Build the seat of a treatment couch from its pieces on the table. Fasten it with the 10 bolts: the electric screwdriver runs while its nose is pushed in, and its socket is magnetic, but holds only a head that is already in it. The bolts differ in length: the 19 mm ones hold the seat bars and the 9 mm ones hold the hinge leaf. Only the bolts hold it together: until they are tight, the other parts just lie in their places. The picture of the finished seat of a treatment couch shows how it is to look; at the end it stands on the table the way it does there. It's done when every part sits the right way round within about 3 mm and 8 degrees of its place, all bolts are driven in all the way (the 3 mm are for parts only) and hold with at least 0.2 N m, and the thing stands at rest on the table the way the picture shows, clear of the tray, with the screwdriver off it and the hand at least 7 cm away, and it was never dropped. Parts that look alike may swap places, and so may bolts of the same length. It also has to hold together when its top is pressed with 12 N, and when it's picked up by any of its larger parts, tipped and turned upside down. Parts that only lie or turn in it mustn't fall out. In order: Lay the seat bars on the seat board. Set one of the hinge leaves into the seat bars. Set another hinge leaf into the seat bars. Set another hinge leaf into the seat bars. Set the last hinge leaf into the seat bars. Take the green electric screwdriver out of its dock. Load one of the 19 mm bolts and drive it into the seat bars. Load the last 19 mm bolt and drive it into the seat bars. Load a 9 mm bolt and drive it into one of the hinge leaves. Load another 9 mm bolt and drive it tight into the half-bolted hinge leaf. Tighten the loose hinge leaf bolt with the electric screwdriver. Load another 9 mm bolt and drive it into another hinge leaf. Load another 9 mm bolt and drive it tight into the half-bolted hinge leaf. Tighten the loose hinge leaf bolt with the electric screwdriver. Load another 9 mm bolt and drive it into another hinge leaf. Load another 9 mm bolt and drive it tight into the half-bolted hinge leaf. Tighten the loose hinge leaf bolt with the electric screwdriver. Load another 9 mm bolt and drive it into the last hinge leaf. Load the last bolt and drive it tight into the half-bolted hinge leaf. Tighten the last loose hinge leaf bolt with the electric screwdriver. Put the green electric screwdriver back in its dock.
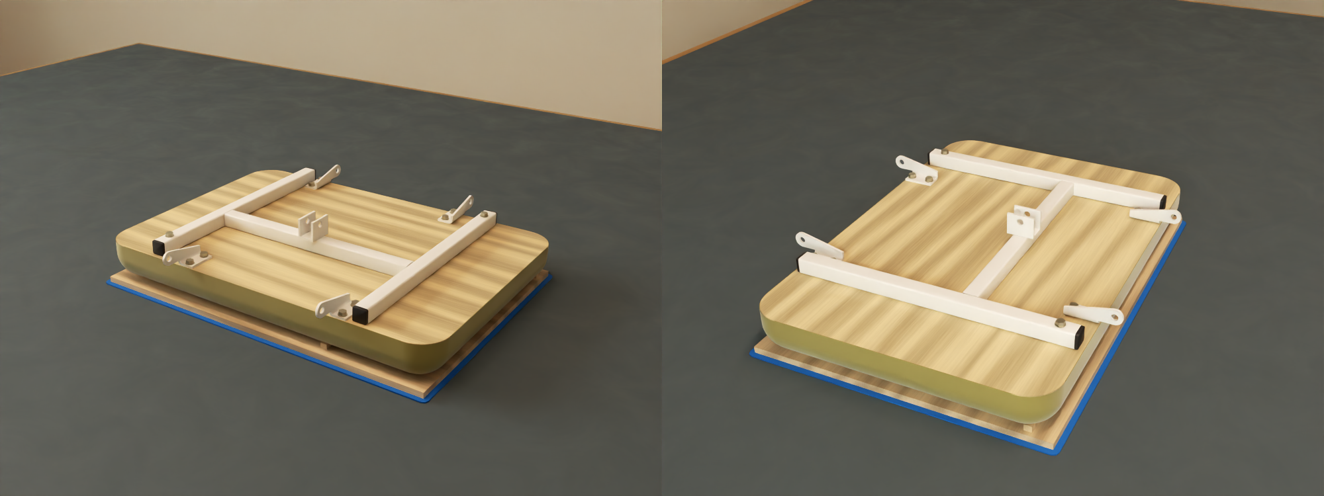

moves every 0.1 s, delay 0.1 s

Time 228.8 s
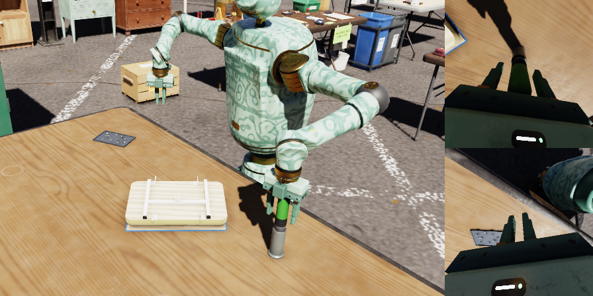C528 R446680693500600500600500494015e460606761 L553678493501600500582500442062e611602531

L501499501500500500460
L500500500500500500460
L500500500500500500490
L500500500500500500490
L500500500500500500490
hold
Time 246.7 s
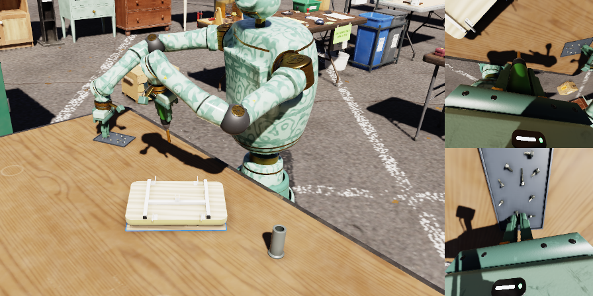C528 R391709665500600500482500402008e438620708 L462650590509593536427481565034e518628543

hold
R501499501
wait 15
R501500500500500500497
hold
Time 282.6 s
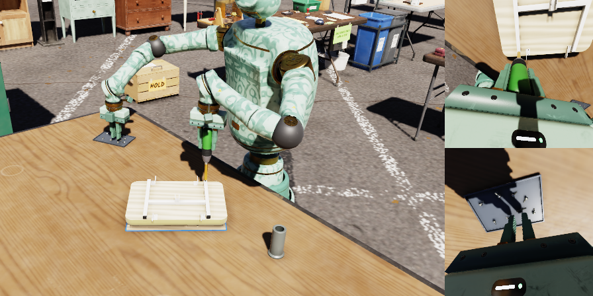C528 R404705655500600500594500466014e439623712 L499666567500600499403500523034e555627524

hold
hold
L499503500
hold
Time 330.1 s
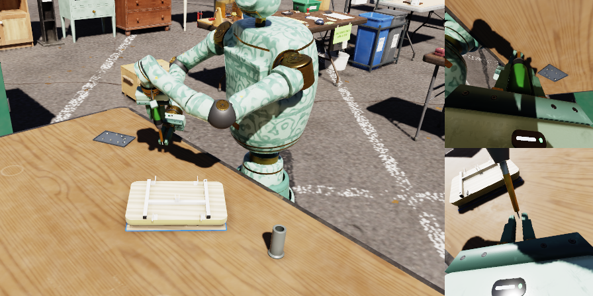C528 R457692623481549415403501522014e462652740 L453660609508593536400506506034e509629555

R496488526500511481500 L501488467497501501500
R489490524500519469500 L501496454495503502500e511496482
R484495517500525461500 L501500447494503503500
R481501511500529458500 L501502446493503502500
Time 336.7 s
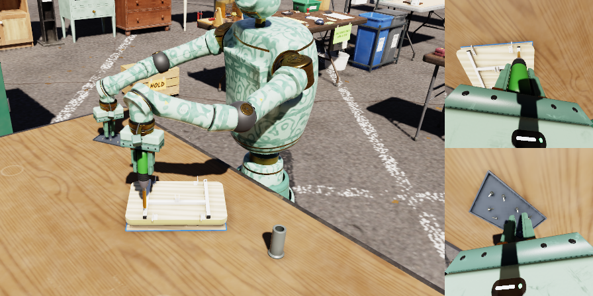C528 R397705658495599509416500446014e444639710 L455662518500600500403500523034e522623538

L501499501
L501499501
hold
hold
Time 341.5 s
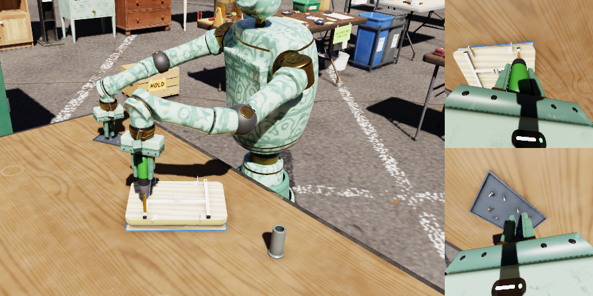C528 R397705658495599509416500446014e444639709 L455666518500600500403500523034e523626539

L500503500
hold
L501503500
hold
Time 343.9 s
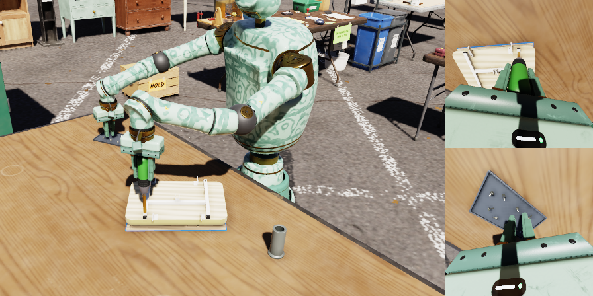C528 R397705658494599509416500446014e444639710 L455667518500600500403500523034e523626539

hold
hold
hold
L500504500
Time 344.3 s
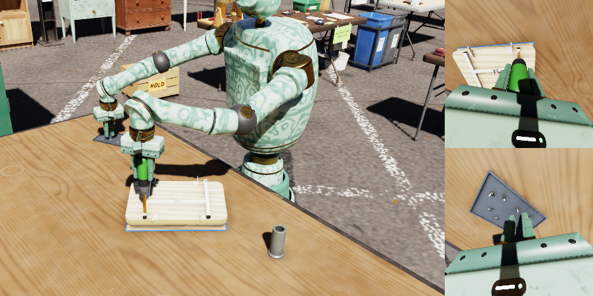C528 R397705658494599509416500446014e444639710 L455667518500600500403500523034e523626539

hold
hold
hold
hold
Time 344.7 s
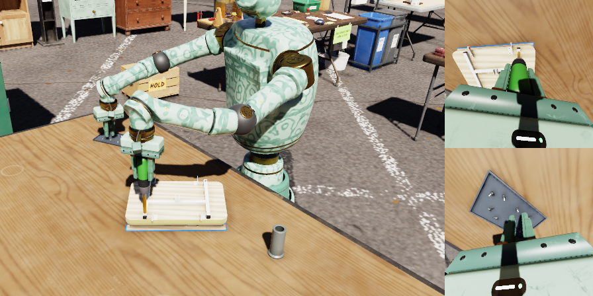C528 R397705658494599509416500446014e444639710 L455667518501600500403501523034e522626539

hold
hold
hold
L501504500
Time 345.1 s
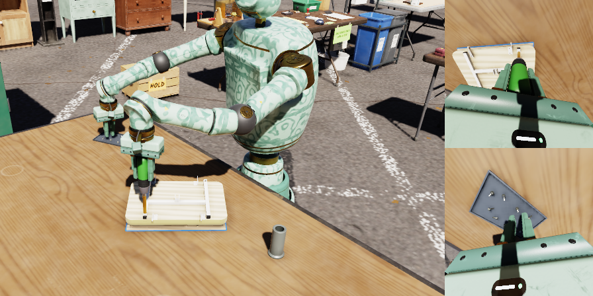C528 R397705658494599509416500446014e444639710 L455667518501600500403501523034e522626539

hold
hold
hold
hold
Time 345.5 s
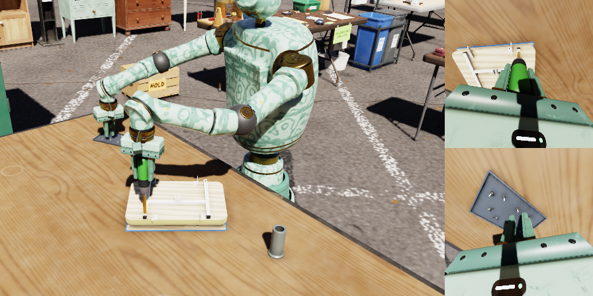C528 R397705658494599509416500446014e444639710 L455667518500600500403500523034e523626539

hold
hold
L500504500
hold
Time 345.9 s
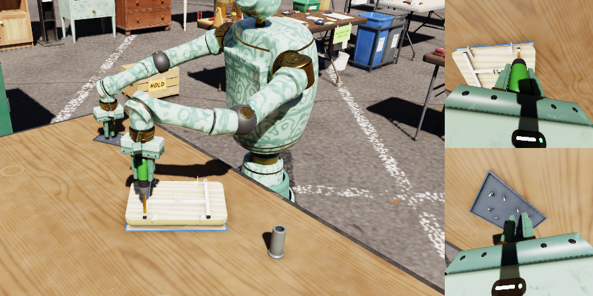C528 R397705658494599509416500446014e444639710 L455667518500600500403500523034e523626539

hold
hold
hold
hold
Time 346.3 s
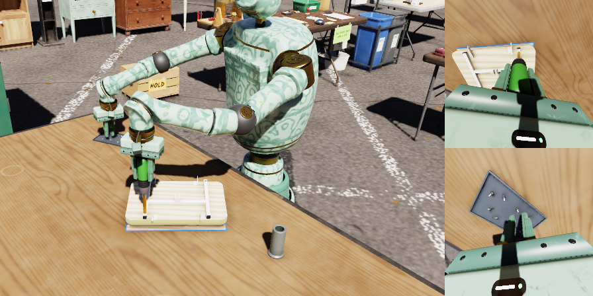C528 R397705658494599509416500446014e444639710 L455668518501600500403501523034e522626539

hold
hold
hold
hold
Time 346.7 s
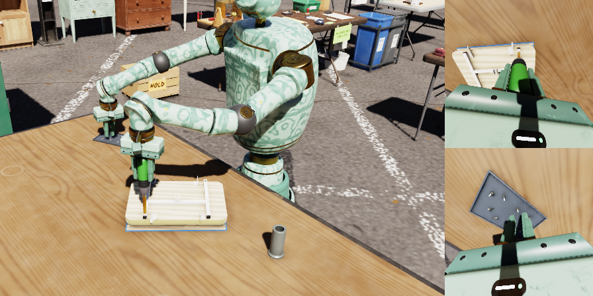C528 R397705658494599509416500446014e444639710 L455668518501600500403501523034e522626539

hold
hold
L501502500
L501496500
L501492501
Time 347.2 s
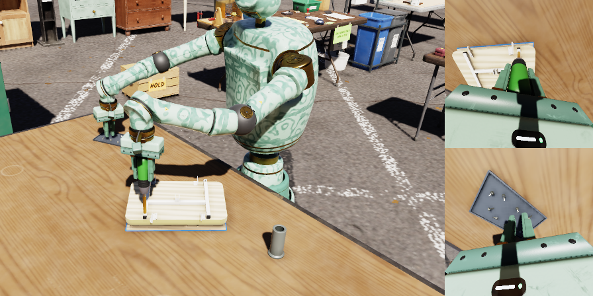C528 R397705658495599509416500446014e444639710 L455667518500600500403500523034e523626539

L502491505
L503490508
L503494506
hold
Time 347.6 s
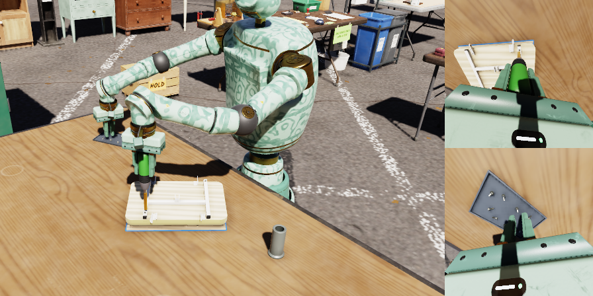C528 R397705658494599509416500446014e444639710 L456664520500600500403500523034e524626538

hold
hold
hold
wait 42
R501500500500500500496
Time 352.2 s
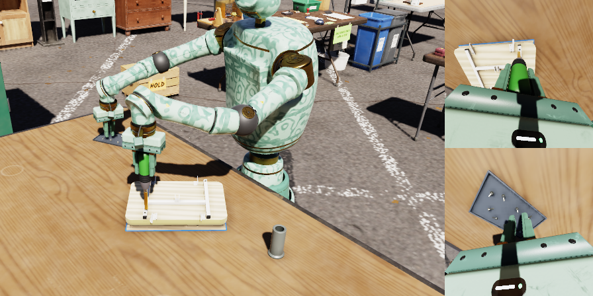C528 R397705658495599509416500446014e444639710 L456664520500600500403500523034e524626538

R501502501
R501504501
R501505501500501501500
R501505500
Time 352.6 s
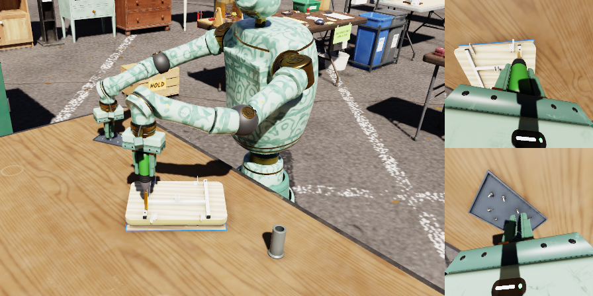C528 R397706658495599509416500446010e444639709 L456664520500600500403500523034e524626538

R502504500
R502504500
R501503501
R500502501
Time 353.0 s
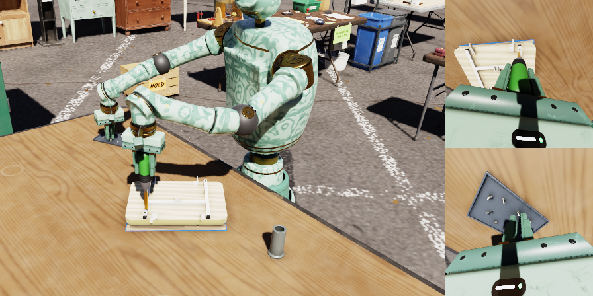C528 R397708658494599509415500447010e445640709 L456664520500600500403500523034e524626538

R500501500
hold
R501500500
hold
R500501501
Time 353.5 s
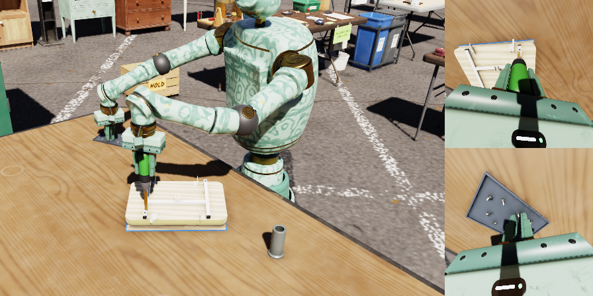C528 R397709658494599509415500447010e445641709 L456664520500600500403500523034e524626538

hold
R501500500
R501501500
hold
R501499500
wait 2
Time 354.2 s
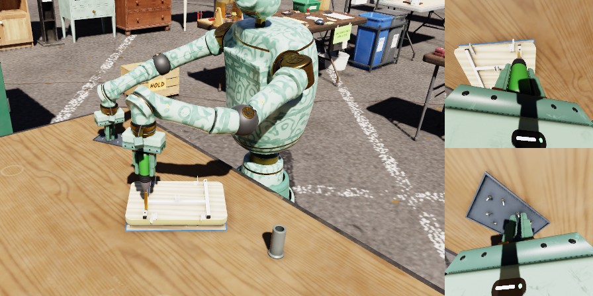C528 R397709658494599509415500447010e445641709 L456664520500600500403500523034e524626538

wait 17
R500500500500500500497
hold
R501499501500500500497
hold
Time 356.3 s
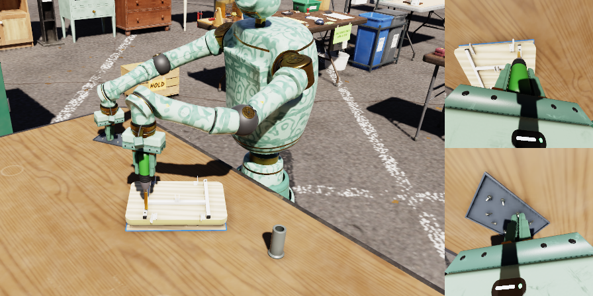C528 R397709658494599509415500447004e445641709 L456664520500600500403500523034e524626538

hold
R500500500
hold
R500499500500500500509
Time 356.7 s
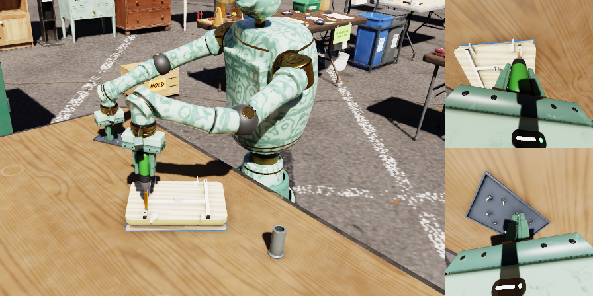C528 R397709658494599509415500447002e445641709 L456664520500600500403500523034e524626538

hold
hold
hold
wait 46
R501494500499498500490 L501497506501500500500
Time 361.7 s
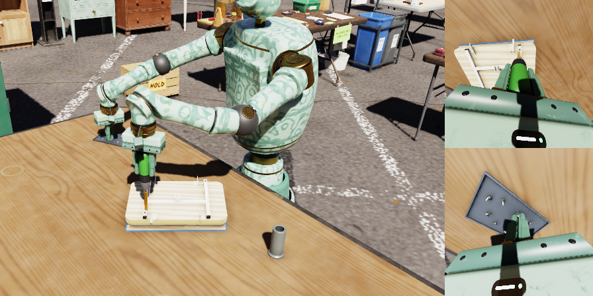C528 R397709658494599510415500447002e445641709 L456664520500600500403500523034e524626538

R502484500499495500500 L501496516502501500500
R504477498498483499500 L501495529503501499500
R507477496497466498500 L501494540505501499500
R510480494496453499500 L500493548506501499500
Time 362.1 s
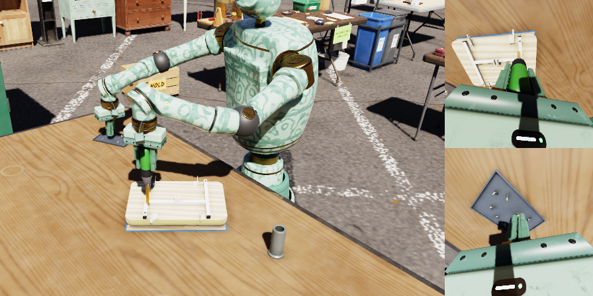C528 R398703657493600506426499433002e444639712 L456663528501600503403500524034e525626537

R511481493495448501500 L501492552507502498500
R511482493495447502500 L501491553507502498500
R511483493496447504500 L500491554507502499500
R512485492496447505500 L499491555507502499500
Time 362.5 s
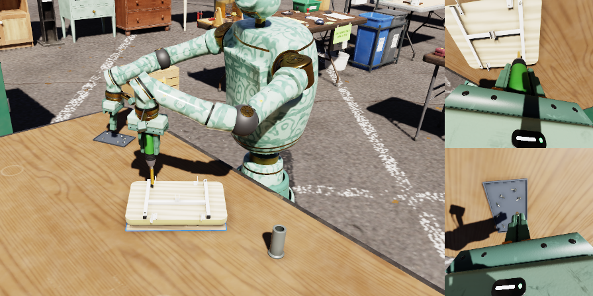C528 R402695655491599494492493401002e445638719 L456661549503599512404500526034e524626538

R513487492496447507500 L500491555507502498500
R514489492496447509500 L501491554507502498500
R516491492497447511500 L501491554507501499500e488502512
R517492492497447513500 L500491554508501499500
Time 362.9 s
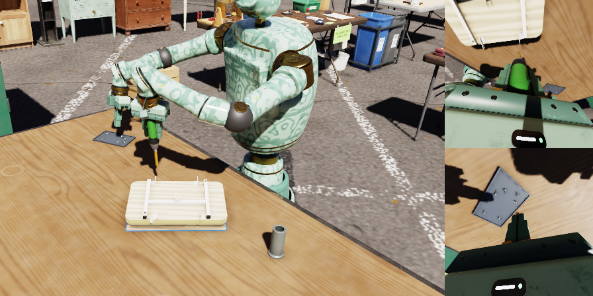C528 R408690651490598481564491424002e446638725 L456658571505598521404499529034e520624540

R518494492497448514500 L500491554508502499500
R519497492497449516500 L501491553507502499500
R520499492498449517500 L501491552506501499500
R521498492498449519500 L501495546506501500500
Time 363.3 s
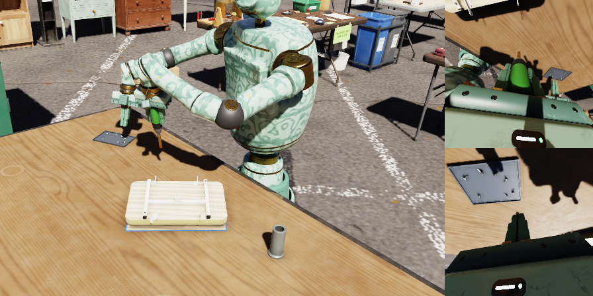C528 R415688648489594468599508489002e449640731 L455655593507595531405497531034e514625547

R520498492498450521500 L501500538505501500500
R520499491498451523500 L502506526504501500500
R520499491498452524500 L502510515e498514508
R521499491499453525500 L502509506
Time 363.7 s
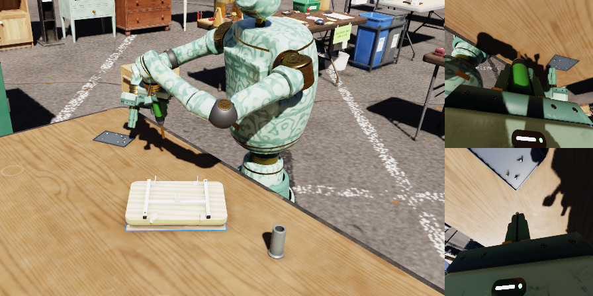C528 R423688644487589457575537555002e453643736 L456656608508593536405496532034e510628553

R521498491499453527500
R520498492499454529500 L501499500
R521498492499455530500
R521498492499456531500
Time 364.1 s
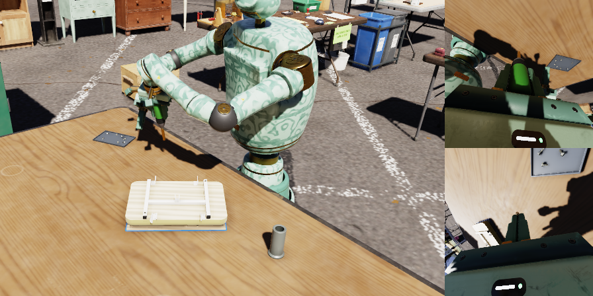C528 R432687640485583446507555583002e456644740 L456658608508593536405496532034e510631554

R520498492500457532500
R521498491500458534500
R521498491500459536500
R523500488500461536500
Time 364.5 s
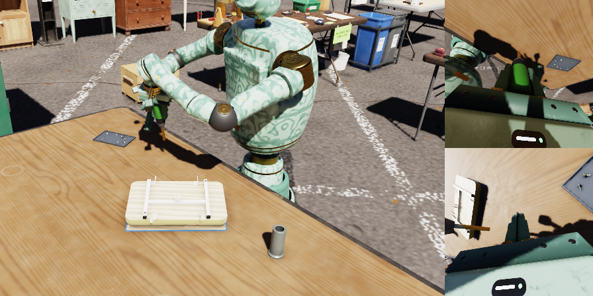C528 R440686636484575436435540564002e458645743 L456658608508593536405496532034e510631554

R527503483500463536500
R528506477500471529500
R526510474500484517500
R521510476500494506500
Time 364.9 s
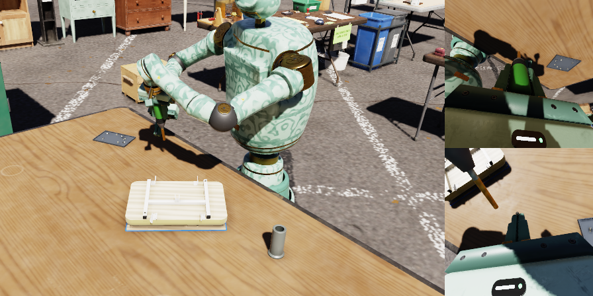C528 R451688629483568429403502524002e460648742 L456658608508593536405496532034e510631554

R515509483
R508505490
R504502496
hold
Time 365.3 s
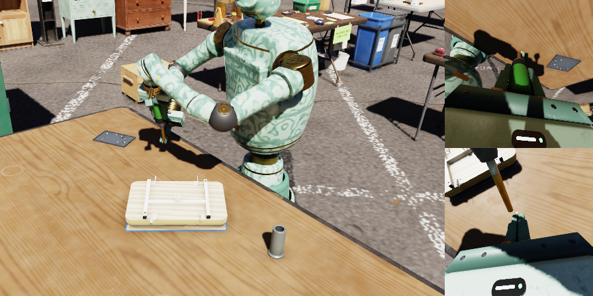C528 R456692622483567428402499522002e461655735 L456658608508593536405496532034e510631554

hold
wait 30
L499499501500502501500
L498500501500504501500
L497500502501505502500
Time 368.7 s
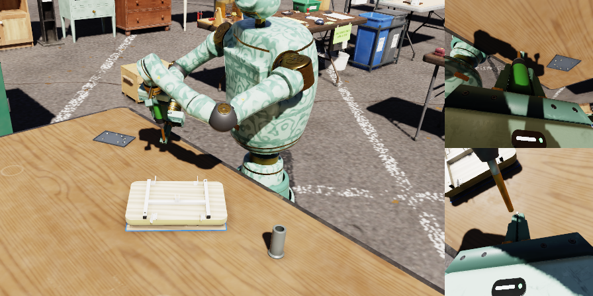C528 R456692622483568428402500522002e461655734 L456658608508593536406495533034e510631554

L496500502501505502500
L497500501500505502500
L499500501500504502500
L500500501
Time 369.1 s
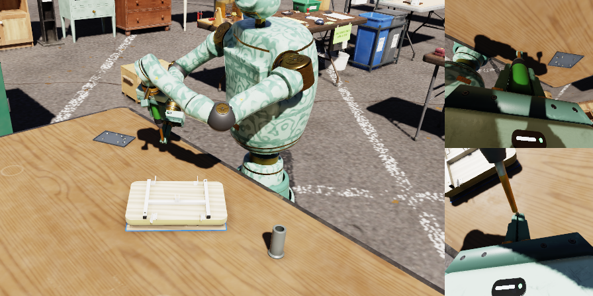C528 R456692622483568428402500522002e461655734 L454659609508593536408493539034e509631556

L501500501
L500501501
hold
L501500501
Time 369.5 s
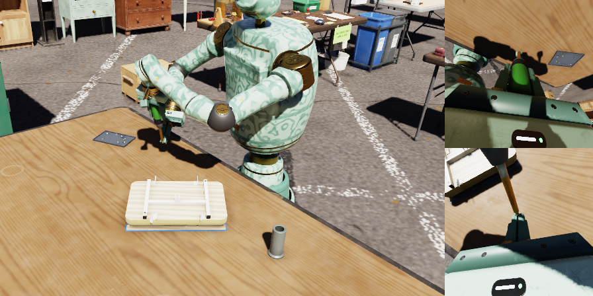C528 R456692622483568428402500522002e461655734 L454660609508593536409492541034e509632556

hold
hold
L500499500
L500500500
hold
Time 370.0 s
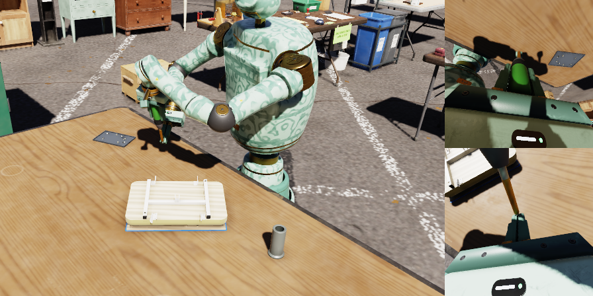C528 R456692622483568428402500522002e461655734 L454660610508593536409492541034e509632556

hold
L501499501
L501499501500499499500
L501499501500497499500
L501499500500496498500
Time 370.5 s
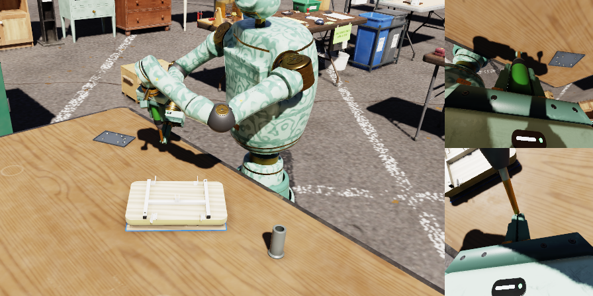C528 R457692622484568428402500522002e461655734 L454660610508593536409492540034e509633556

L501500500500496498500
L501500500500495498500
L501499500499495498500
R500498500 L501499501499496498500
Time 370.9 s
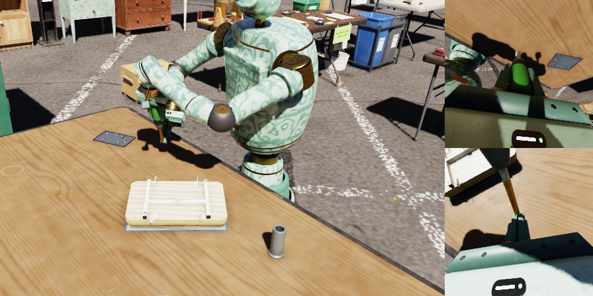C528 R457692622484568428402500522002e461655734 L454661610508593537406494534034e509632556

L500499501499496498500
L500499500500496498500
L501499500500496498500
hold
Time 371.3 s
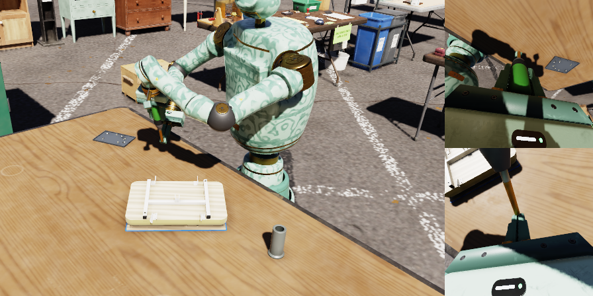C528 R456691622484568428402500522002e461655734 L454661610508593536404497528034e509632556

L501499500499499499500
hold
hold
L501499500500500500500
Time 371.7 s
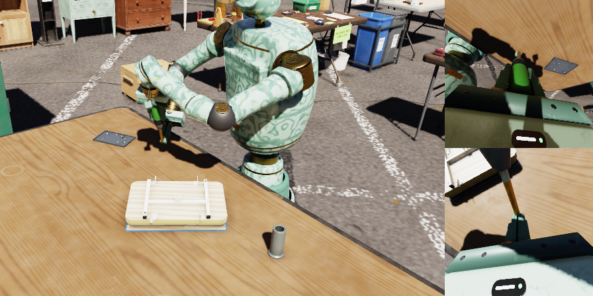C528 R456692622484568428402500522002e461655734 L454661610508593536403498526034e509631555

hold
hold
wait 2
R501500500500500501514
R501500500500500501512e504503500
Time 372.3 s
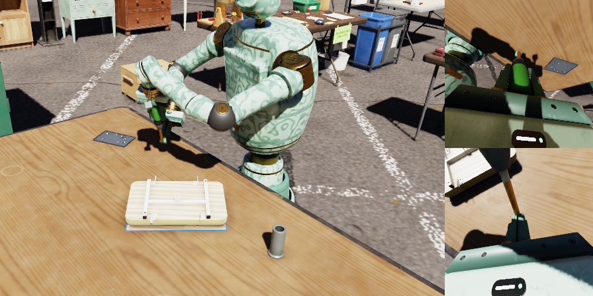C528 R456692622484568428402500522002e461655734 L454661610508593537403498526034e509631555

hold
hold
R501498501 L501497499
R502492508 L501492493
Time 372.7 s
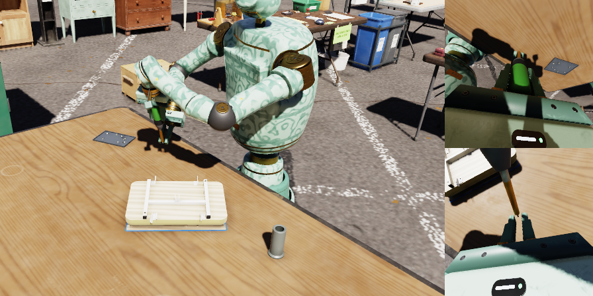C528 R457692622483567428402499522014e462656734 L454661610508593536403498526034e509631556

R503485516499502498500 L501488483499500500500
R498483521499513487500 L503491468496500501500
R492486522500524474500 L505498456494499501500e514496480
R487493517500533466500 L506501447494499501500
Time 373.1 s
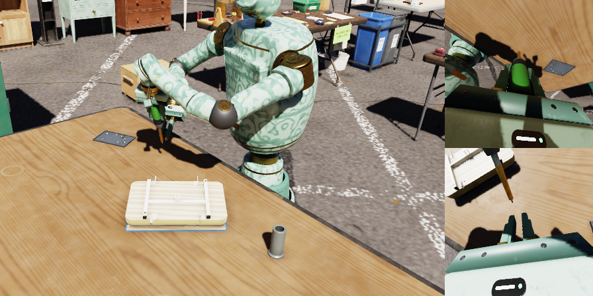C528 R457687628483568429404506529014e462653739 L454658603508594534403498526034e511628552

R484499512500538463500 L506501444494500501500
R483503509500541464500 L506500444493500502500
R483503508500542465500 L506501445493499502500
R482503508500543466500 L506501445493499501500
